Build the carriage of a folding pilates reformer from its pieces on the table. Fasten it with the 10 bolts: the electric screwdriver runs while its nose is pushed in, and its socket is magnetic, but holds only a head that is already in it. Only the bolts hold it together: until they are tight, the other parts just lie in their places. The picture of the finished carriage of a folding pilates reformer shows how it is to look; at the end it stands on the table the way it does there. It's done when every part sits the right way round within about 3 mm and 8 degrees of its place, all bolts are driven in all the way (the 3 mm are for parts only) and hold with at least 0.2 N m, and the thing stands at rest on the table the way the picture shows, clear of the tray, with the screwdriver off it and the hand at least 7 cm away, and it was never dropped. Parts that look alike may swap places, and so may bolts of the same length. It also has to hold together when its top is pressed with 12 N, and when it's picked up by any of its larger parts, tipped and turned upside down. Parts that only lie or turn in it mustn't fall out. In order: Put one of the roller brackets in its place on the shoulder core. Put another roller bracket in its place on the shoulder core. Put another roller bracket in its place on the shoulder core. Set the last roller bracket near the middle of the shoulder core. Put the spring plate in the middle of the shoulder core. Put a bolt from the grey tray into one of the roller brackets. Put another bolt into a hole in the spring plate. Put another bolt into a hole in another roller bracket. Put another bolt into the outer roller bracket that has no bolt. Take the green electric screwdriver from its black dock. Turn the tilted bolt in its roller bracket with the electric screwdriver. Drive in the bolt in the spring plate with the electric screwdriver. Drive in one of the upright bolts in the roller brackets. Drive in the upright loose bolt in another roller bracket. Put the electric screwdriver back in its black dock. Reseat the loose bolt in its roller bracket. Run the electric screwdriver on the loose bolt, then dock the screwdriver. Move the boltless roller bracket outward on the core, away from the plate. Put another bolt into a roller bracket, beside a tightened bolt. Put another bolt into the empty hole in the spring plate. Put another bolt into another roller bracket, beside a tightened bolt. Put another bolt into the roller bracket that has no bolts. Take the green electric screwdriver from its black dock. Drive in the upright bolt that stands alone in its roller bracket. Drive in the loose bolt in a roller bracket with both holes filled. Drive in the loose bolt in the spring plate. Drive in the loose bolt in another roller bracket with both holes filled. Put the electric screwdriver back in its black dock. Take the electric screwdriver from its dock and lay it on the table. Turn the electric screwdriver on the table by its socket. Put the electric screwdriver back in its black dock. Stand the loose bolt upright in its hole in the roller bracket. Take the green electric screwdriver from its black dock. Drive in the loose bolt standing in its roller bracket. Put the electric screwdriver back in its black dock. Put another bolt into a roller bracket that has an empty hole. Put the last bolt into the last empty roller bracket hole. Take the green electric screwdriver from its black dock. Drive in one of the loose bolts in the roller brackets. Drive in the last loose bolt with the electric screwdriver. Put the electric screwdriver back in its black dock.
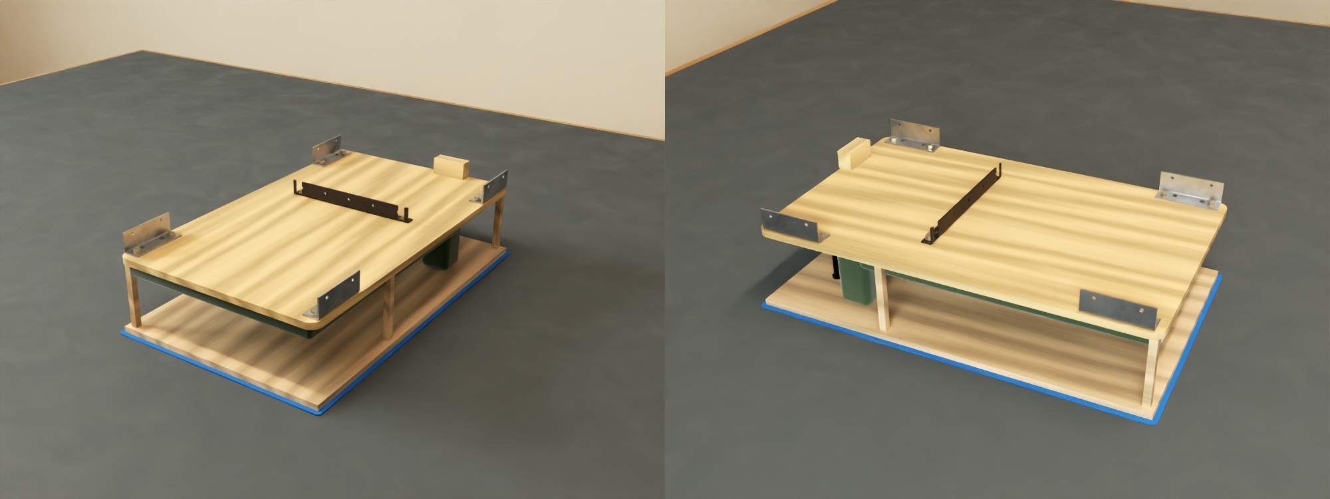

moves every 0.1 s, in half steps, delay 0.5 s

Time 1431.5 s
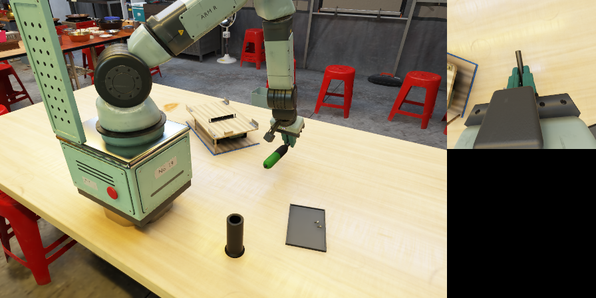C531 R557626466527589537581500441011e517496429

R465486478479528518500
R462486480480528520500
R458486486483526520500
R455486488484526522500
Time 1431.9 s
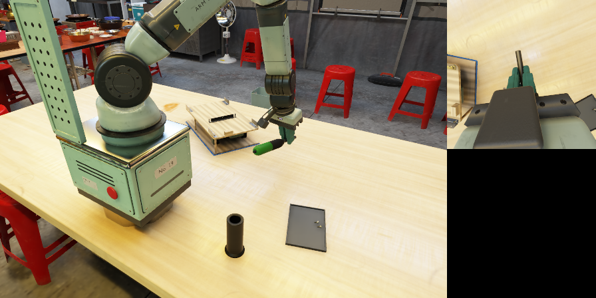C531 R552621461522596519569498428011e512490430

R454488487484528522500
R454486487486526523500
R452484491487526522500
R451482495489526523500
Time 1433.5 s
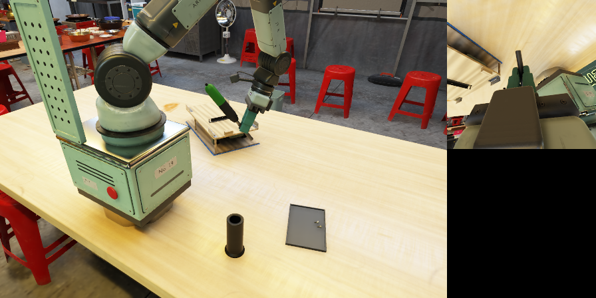C531 R512609458458590490501489401011e510488429

R458484550511526528500
R464488547511524525500
R469494543511522522500
R473502536510516518500
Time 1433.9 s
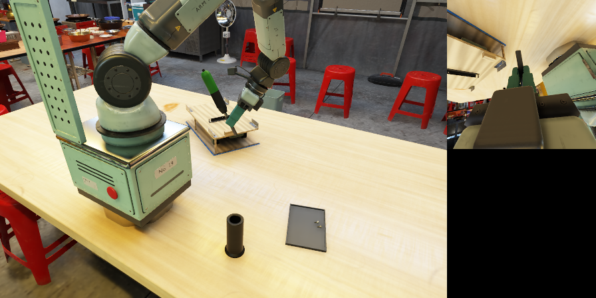C531 R502606466441581501484489402011e513491427

R480512526509512513500
R488518516506508510500
R495520507
R500518503501502502500
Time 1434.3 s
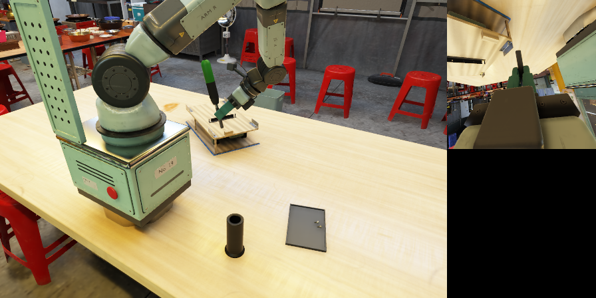C531 R493604476429568517468491406011e519496424

R500512500
R500506500
R500502500
hold
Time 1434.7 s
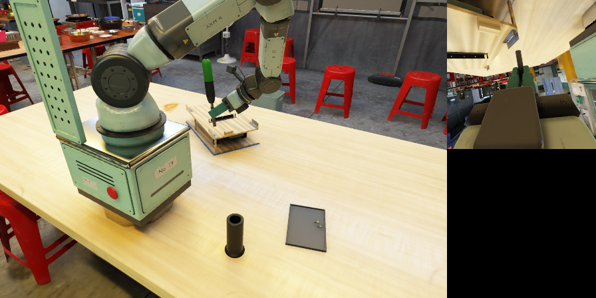C531 R490607480425561526462493408011e523503423

hold
R500498500503500500500
hold
hold
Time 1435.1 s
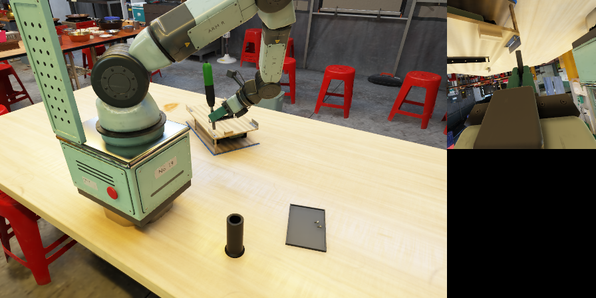C531 R489609481425561527461493408011e524504423

hold
hold
hold
hold
hold
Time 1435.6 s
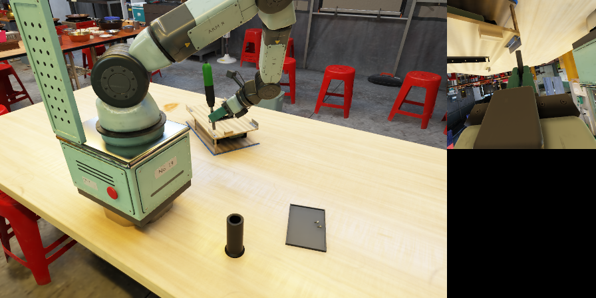C531 R489609481425560528461494408011e524504423

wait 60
R502502499
R503506500
R503510500
R501514502
R500514500
R500512500
R500508500
R500506500
hold
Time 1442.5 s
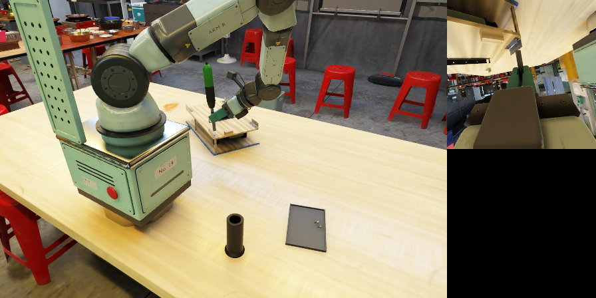C531 R490611481425560528461494408011e525506423

R500502500
hold
hold
hold
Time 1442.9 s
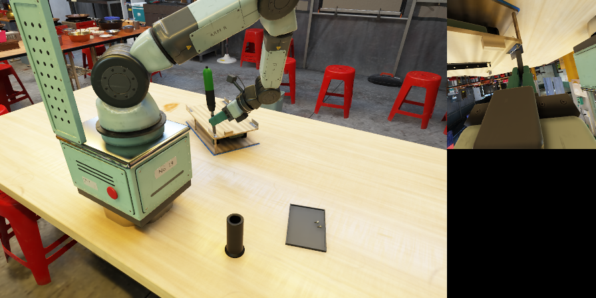C531 R490613481425560528461494408011e526508424

hold
hold
hold
hold
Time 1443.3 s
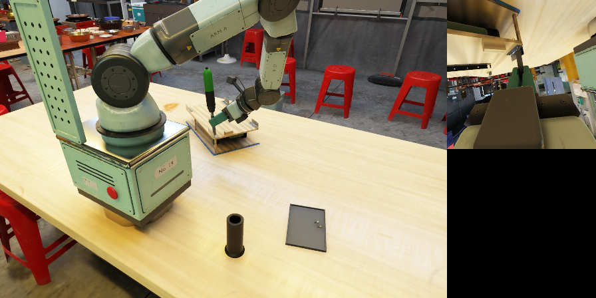C531 R490614481425560528461494408011e526508424

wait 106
R499500498
hold
R499502498
hold
R502502499
hold
hold
hold
R500500500
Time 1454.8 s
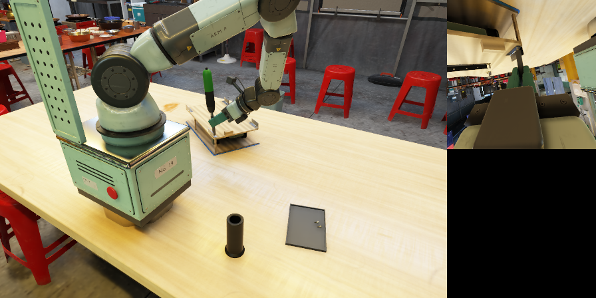C531 R489614480425560528461494408011e526508424

hold
hold
hold
R500500500
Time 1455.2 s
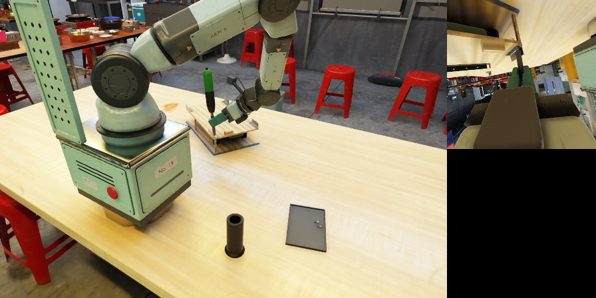C531 R490614480425560528461494408011e526508423

hold
hold
hold
hold
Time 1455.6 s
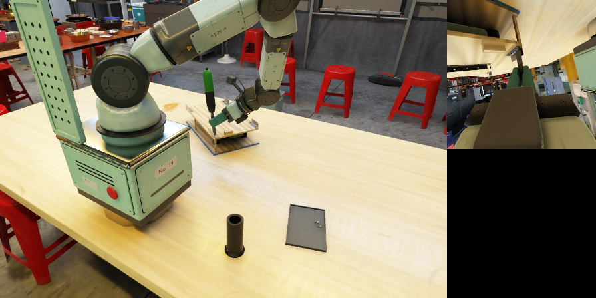C531 R490614480425561528461494408011e526508423

hold
R499502498
hold
hold
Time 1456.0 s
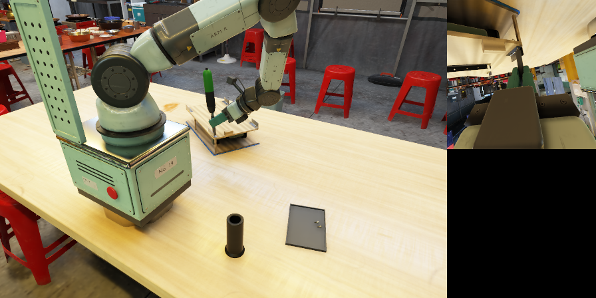C531 R490614480425560528461494408011e526508423

R500500500
hold
hold
hold
